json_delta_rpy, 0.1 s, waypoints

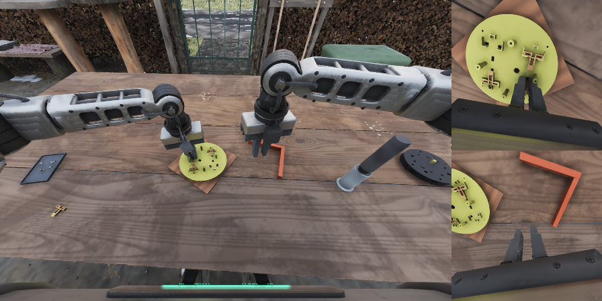R 384 -95 106, -1 -1 -100, 18 -98 0, 15. L 431 113 30, 3 -9 -100, -17 98 -9, 8. Base. Head 0 50. Camera 117 0 429, 64 0 -77, 0 -100 0

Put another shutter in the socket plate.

{"right": {"position": {"x": 0.1, "y": 0.4, "z": 0.6}, "rotation": {"roll": -0.7, "pitch": 0.1, "yaw": 0.0}}, "left": {"position": {"x": -1.8, "y": -1.9, "z": -3.0}, "rotation": {"roll": 4.5, "pitch": 0.8, "yaw": 0.1}, "grip": 0.05}, "base": {"forward": 0.2, "left": -0.2, "turn_left": 0.0}, "head": {"pan": -0.2, "tilt": -1.0}}
